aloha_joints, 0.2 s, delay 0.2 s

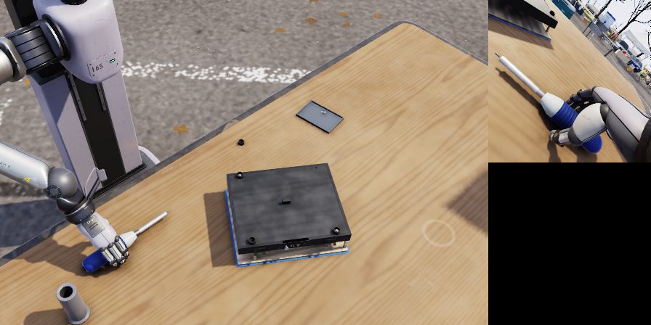R joints 123 67 36 109 -112 -32 57, 518 -244 780, -1 15 -99, 100 0 0, 54, tips 13 6 104, 18 72 105, 3 73 105, -10 73 102. Torso joints 656. Base. Camera 1149 -423 1788, -48 43 -77, 66 75 1
[2.150, 1.167, 0.622, 1.901, -1.961, -0.555, 0.995, 0.67, 0.013, 0.006, 0.104, 0.018, 0.072, 0.105, 0.003, 0.073, 0.105, -0.010, 0.073, 0.102, 0.656, 0.000, 0.000, 0.000]

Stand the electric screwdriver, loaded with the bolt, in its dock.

[2.150, 1.168, 0.622, 1.902, -1.964, -0.556, 0.997, 0.48, 0.013, 0.014, 0.104, 0.018, 0.064, 0.105, 0.003, 0.064, 0.105, -0.010, 0.065, 0.102, 0.656, 0.000, 0.000, 0.000]
